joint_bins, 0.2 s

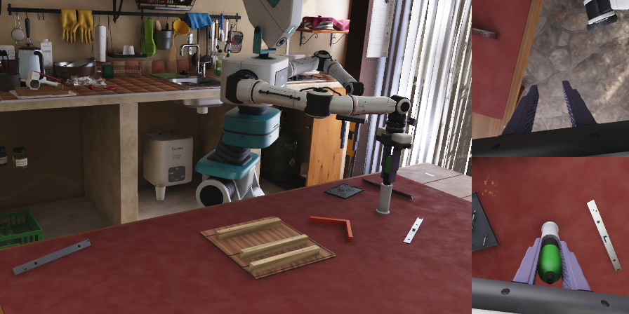R joints 89 19 -90 59 -91 89 -3, 594 -151 136, 0 -1 -100, 67 -74 1, 30. L joints 107 58 -119 114 -87 74 -48, 409 278 111, 0 1 -100, -98 19 0, 43. Torso joints 344. Base. Camera 589 -1949 702, -29 91 -29, 95 31 5

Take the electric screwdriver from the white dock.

129 128 128 128 129 129 128 0 125 120 129 129 128 126 158 19 128 128 128 128
